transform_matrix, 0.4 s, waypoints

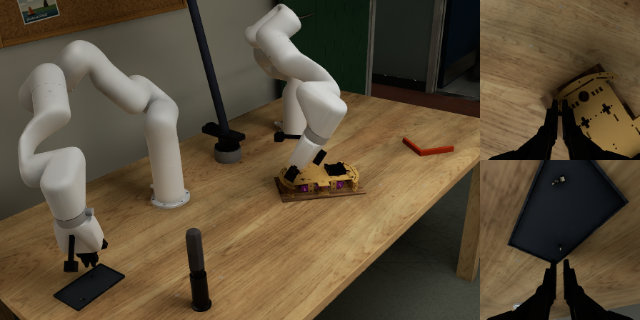R 201 -709 58, -17 20 -97, -74 -67 -1, 10. L 365 -81 86, -46 -15 -88, -31 95 0, 6. Camera 1227 -1187 815, -63 64 -44, 73 68 -6
right matrix: 0.650 -0.740 -0.171 0.201 -0.713 -0.672 0.198 -0.709 -0.262 -0.007 -0.965 0.058; gripper: 0.010
left matrix: -0.831 -0.312 -0.460 0.365 -0.274 0.950 -0.150 -0.081 0.484 0.002 -0.875 0.086; gripper: 0.006

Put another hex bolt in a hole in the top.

left matrix: -0.831 -0.312 -0.460 0.365 -0.274 0.950 -0.150 -0.082 0.484 0.002 -0.875 0.082; gripper: 0.000
